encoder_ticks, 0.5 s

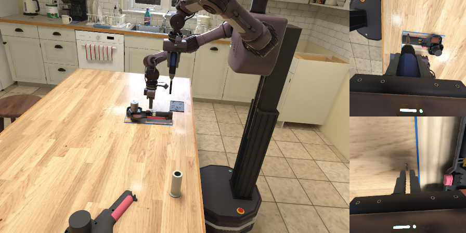R joints 61 13 -79 50 -73 -23 118, 548 -101 37, 0 0 -100, -3 100 0, 8. L joints 125 27 -111 111 -72 27 88, 433 69 366, 1 -5 -100, 100 8 0, 32. Torso joints 805. Base. Camera 428 1251 725, -2 -88 -48, -100 -2 9
2738,2201,1144,2614,1221,1782,3391,8,3469,2355,790,3309,1229,2357,3049,32,805,0,0,2048

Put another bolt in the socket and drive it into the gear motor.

2732,2197,1139,2600,1236,1784,3378,9,3470,2355,790,3309,1227,2358,3049,0,805,0,0,2048
